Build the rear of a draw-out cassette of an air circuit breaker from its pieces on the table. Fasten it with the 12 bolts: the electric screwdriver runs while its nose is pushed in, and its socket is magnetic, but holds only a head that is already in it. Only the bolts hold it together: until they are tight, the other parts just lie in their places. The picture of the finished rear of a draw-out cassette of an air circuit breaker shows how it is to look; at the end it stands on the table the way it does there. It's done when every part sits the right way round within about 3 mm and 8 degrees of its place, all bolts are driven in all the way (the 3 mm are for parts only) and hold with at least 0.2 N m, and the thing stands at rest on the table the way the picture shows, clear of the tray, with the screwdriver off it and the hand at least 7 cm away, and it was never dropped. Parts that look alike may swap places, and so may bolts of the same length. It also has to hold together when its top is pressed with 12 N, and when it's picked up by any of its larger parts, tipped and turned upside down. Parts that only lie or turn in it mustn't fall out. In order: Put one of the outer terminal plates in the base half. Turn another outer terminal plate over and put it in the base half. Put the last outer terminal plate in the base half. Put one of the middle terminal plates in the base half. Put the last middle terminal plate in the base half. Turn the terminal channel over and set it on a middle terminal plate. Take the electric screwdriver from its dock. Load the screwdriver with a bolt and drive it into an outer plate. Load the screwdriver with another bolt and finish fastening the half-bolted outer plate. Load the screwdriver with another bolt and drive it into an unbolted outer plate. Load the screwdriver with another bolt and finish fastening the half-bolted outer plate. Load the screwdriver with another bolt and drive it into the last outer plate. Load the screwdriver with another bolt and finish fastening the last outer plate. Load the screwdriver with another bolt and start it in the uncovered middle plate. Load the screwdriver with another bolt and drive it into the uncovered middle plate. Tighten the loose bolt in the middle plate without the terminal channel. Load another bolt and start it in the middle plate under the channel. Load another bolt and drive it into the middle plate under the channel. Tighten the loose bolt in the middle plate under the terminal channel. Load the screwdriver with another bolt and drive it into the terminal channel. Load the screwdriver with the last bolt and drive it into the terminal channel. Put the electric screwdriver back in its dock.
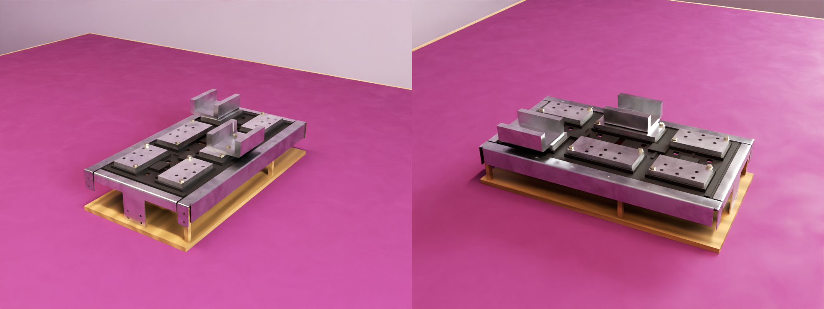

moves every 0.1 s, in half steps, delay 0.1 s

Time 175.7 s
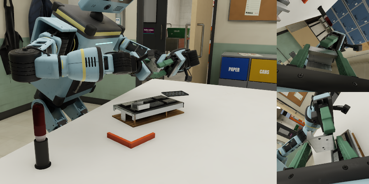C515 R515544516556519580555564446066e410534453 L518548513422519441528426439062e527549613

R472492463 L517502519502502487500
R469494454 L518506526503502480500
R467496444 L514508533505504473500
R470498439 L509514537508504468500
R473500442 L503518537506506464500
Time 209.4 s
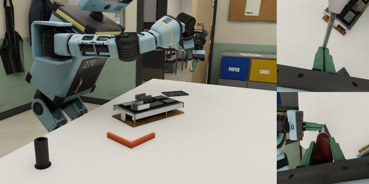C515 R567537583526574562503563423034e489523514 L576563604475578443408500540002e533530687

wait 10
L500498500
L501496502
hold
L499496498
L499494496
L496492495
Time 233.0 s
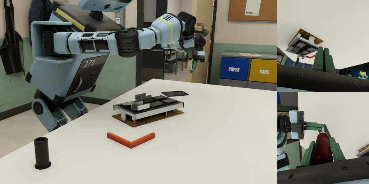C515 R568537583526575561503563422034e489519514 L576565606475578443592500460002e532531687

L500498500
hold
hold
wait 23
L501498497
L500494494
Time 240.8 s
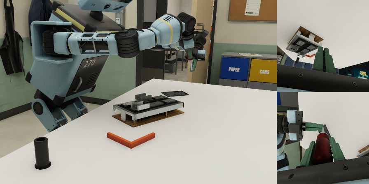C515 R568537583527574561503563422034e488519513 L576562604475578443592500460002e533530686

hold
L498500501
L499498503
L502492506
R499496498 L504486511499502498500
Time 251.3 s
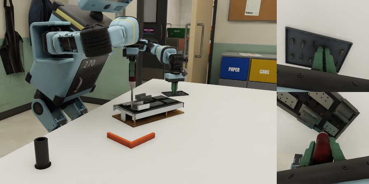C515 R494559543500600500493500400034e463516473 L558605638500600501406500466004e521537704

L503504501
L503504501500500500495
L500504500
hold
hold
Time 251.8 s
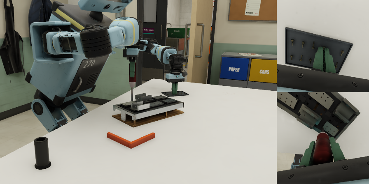C515 R494559542499600500493500400034e463516473 L559606638500600501406500466002e521537704

R500508500
hold
hold
hold
hold
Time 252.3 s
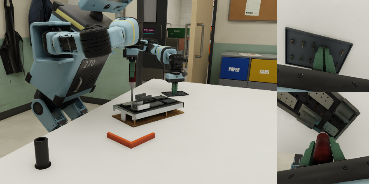C515 R494559542499600500493500400034e463517473 L559606638500600501406501466002e521537704

hold
hold
hold
hold
hold
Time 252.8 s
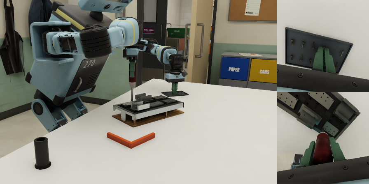C515 R494559542499600500493500400034e463517473 L559606638500600501406501466002e521537704

hold
hold
hold
hold
hold
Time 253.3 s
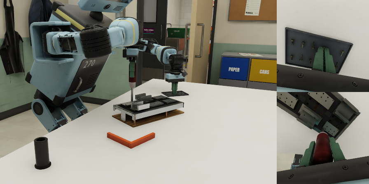C515 R494559542499600500493500400034e463517473 L559606638500600501406501466002e521537704

hold
hold
hold
L500500500
R500508500 L500496500
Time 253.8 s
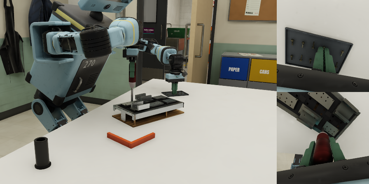C515 R494559542499600500493500400034e463517473 L559606638500600501406501466002e521537704

L502488499
R500508500 L502480499
L499474498
L499472498
R502508499 L500474500
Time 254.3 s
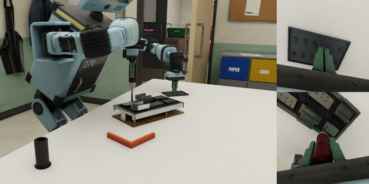C515 R494560542499600500493500400034e463517473 L559602638500600501406500466002e521536704

L502482499
L502490499
hold
L500500500
hold
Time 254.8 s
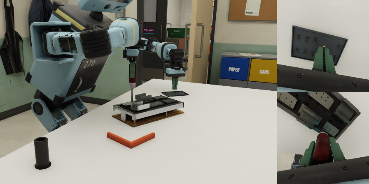C515 R494560542499600500494500400034e463517473 L559598638500600501406500466002e521534704

hold
R500508500
hold
hold
R500510500
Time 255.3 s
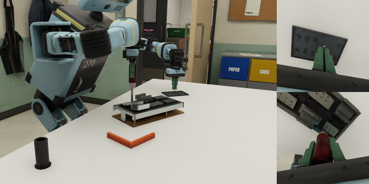C515 R494560542499600500494500400034e463517473 L559598638500600501406500466002e521534704

R500508500
hold
R502508499
hold
hold
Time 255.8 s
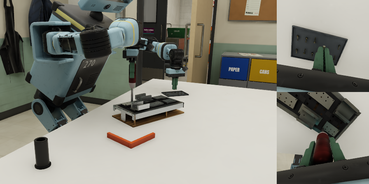C515 R494560542499600500494500400034e463517473 L559598638500600501406500466002e521534704

hold
hold
R503510501
hold
hold
R500510500
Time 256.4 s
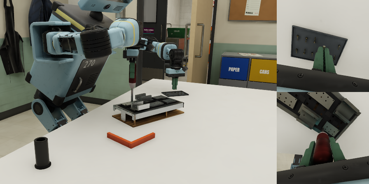C515 R494560542499600500494500400034e463517473 L559598638500600501406500466002e521534704

hold
hold
hold
hold
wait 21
L502500499498500501500
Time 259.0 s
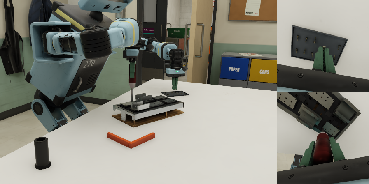C515 R494560542499600500493500400034e463517473 L559598638500600501406500466002e521534704

R500506500 L505496496496504501500
R500498500 L509492490494508502500
R501484502 L517486481489512504500
R503472503 L523478475485518505500
R513456506504500499500 L529470468480524505500
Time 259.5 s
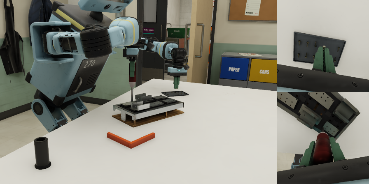C515 R494558543499600500493500400034e463516473 L561595635498600494404496473002e522534704

R524448508507500495500 L532466465477526506500
R543448519513500493500 L531466463475526507500
R563452527516500492500 L531464461474526505500
R577458532520500491500 L529464462473526503500
R589462536524500489500 L527462463473526501500
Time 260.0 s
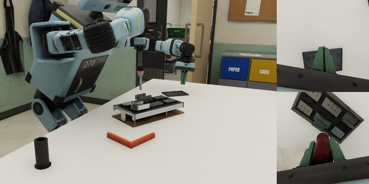C515 R505545548504599511494511401034e466512476 L570586625489596474401488499002e525534699

R594466538526500489500 L524460462473526501500
R597470540525500487500e531500534 L522458460472526499500e516494473
R598476542523500487500 L519456459471526497500
R598480543523500487500 L515456459471524497500
R597484546525502487500 L509460461474522499500
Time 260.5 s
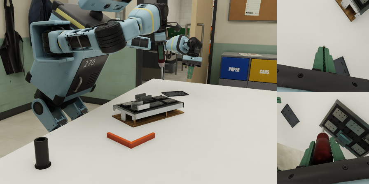C515 R530537559513594533496534406034e474512485 L576574615481586454404492526002e529534692

R597484546525502487500 L504462464478518497500
R596486549525500487500 L499466468482512498500
R595488553525500487500 L495474474489508498500
R587496554523500487500 L495482485494504500500
R576504553519500489500 L495490491
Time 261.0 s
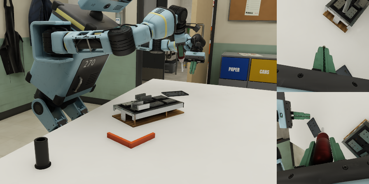C515 R556534573522582553500554416034e483516500 L577566606476578443408500539002e532534687

R557510547516502492500
R539512537511502494500 L499498498
R521510522
R508508512503500497500
R502504506502500499500
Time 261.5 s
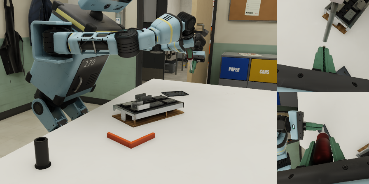C515 R568537583526575561503563422034e488519513 L576564605475578442408500539002e532534687

hold
hold
hold
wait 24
L499496498
L500492494
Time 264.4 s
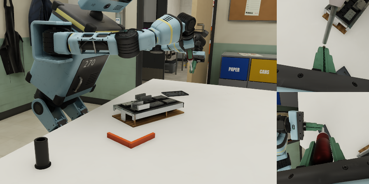C515 R568537583526574561503563422034e489520514 L576565605475578443408500539002e532534687

L499490492
L500494494
L499496496
L499496496
hold
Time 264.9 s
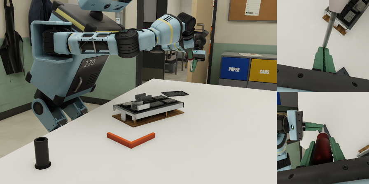C515 R568537583526575561503563422034e488520514 L576563604475578443408499539002e533533686

L499496496
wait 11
L497498499
L497500497
L498502494
L499500496
L499496496
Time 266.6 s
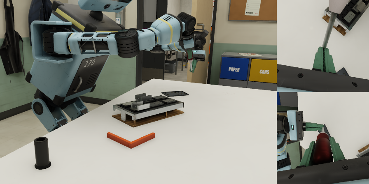C515 R568537583526575561503563422034e488519514 L576563603475578443408500539002e533534685

L497492497
L496490495
L497488492
L497488491
hold
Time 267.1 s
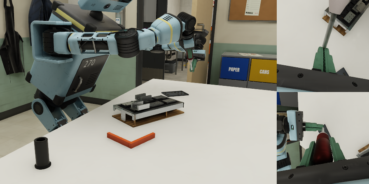C515 R568537583526575561503563422034e488519513 L576562603475579443408499539002e533533685

L498492494
L501500502
L501502504
hold
L502498499
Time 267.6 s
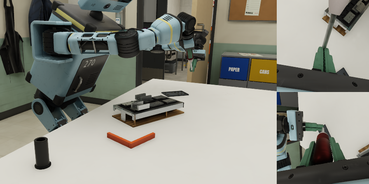C515 R568537583526574561503563422034e488519513 L576562603475578443408500539002e533533685

hold
hold
hold
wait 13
L500500500500500500514
L500500500500500500510
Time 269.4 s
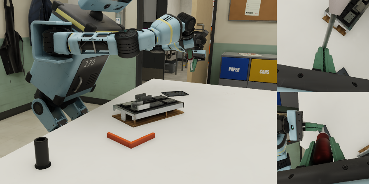C515 R568537583527574561503563422034e488520513 L576562603475578443408500539002e533533685

hold
hold
L498498501
L499494504
R499496498 L502488512
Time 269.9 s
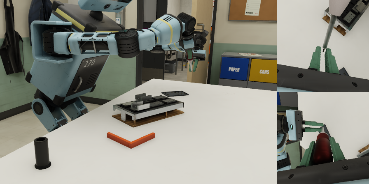C515 R568537583526575561503563422034e488520514 L576562603475578443408500539012e533533685

R496492495 L505482526504498501500
R490488484496500501500 L501482540509494501500
R481484471489500504500 L496488554515490501500
R469484456484500508500 L489500565522486501500
R456488443476500511500 L481518571525482499500
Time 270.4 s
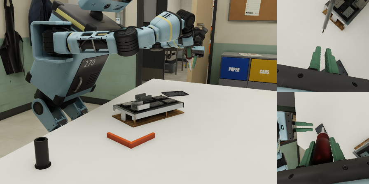C515 R565535579525578557502558419034e488517511 L576558614478583448406496534012e531530690

R449496433471500515500 L471534572527480499500
R442506432469500515500 L465542570527480499500
R438518429467500516500 L463546564527480499500
R440526426466500517500 L461550558527480499500
R442532427466500517500 L463552556525478498500
